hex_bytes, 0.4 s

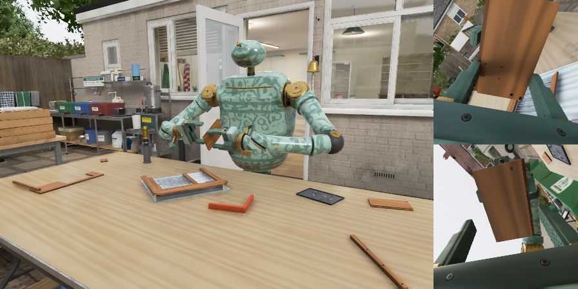R -58 194 1274, 83 -1 -56, 29 87 41, 86. L -20 212 1224, -83 0 56, 28 87 41, 67. Base. Camera 1182, 0 19 98, 100 2 0

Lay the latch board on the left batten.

80080080080080080037E8008008008008008006C88027E9863
